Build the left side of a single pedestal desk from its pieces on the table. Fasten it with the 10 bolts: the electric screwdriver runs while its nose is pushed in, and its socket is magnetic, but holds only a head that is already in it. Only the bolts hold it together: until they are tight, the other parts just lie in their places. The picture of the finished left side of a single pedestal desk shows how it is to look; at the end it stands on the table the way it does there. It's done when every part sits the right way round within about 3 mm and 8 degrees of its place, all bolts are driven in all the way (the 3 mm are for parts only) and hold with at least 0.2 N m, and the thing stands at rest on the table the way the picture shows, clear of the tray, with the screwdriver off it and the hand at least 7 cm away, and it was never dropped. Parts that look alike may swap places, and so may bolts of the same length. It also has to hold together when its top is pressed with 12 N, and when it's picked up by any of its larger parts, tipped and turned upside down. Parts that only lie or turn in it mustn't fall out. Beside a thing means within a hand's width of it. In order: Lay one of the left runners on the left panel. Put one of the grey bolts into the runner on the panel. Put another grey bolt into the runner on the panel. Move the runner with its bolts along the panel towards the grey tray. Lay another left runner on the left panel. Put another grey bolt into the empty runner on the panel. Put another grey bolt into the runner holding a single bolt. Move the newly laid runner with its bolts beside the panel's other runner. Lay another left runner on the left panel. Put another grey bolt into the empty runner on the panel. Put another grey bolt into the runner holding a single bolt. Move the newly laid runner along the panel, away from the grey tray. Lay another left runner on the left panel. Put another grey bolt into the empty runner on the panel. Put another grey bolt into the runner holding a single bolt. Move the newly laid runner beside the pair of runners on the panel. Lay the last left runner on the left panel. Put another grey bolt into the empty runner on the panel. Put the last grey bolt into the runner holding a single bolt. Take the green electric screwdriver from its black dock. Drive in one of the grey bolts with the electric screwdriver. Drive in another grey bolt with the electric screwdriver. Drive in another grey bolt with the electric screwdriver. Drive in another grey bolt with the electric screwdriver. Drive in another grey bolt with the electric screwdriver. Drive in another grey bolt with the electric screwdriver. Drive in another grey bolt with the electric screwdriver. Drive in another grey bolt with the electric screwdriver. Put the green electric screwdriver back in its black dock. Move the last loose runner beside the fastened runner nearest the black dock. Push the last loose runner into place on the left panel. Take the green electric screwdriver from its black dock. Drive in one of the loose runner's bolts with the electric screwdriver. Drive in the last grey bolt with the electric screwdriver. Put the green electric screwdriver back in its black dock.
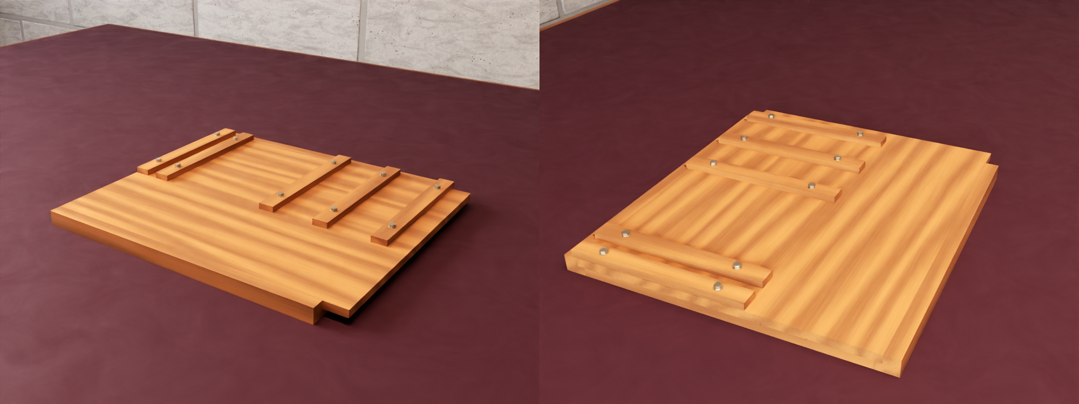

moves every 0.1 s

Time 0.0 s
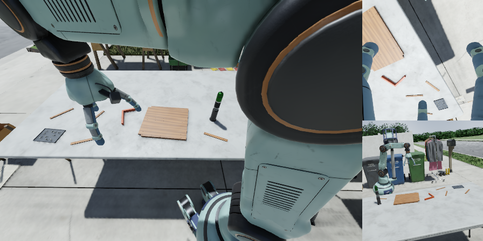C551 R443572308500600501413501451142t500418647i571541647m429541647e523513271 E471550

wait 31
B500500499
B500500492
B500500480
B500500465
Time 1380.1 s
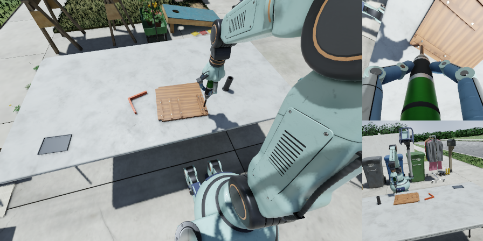C562 R531616352500600500477500597027t500476646i517511646m482511646e542511276 E486562

R497505497m534480473
R496507496
R495508495
R497506497
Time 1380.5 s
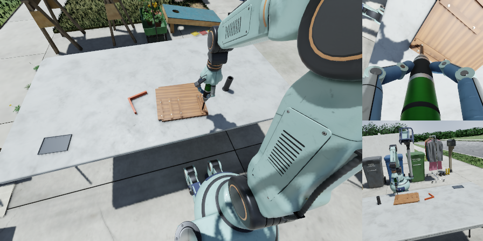C562 R529619350500600500477500597027t500476646i517511646m482511646e541511276 E486562

R499504499
R500503499
R500503500
R500505500
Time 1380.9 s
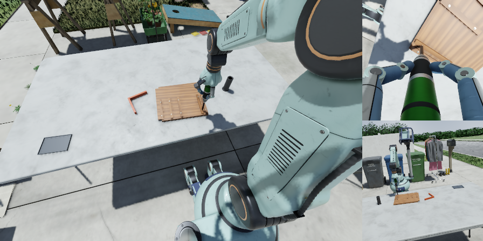C562 R529621350500600500477500597027t500476646i517511646m482511646e541512277 E486562

R500505500
R500505500i469482477m535480473
R500505500
R499505501
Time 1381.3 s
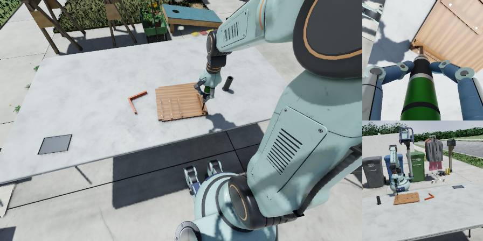C562 R529622350500600500477500597027t500476646i517511646m482511646e541512278 E486562

R499506501
R499506500
R499507500
hold
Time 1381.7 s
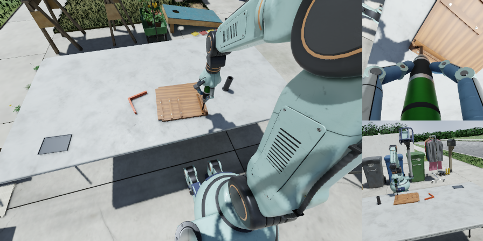C562 R529622350501600500477500597027t500476646i517511646m482511646e541512278 E486562

R500508500i469481475m534480474
R500509500
R499510499i469481476
hold
R499511500
R500512500
R500513500
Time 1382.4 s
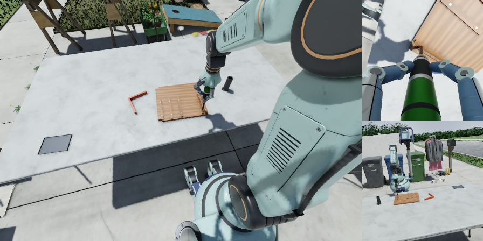C562 R529622351501600501477499597027t500476646i517510645m481511646e541512279 E486562

R499514500
hold
R500515499
R500516499
R499517499
R499518500
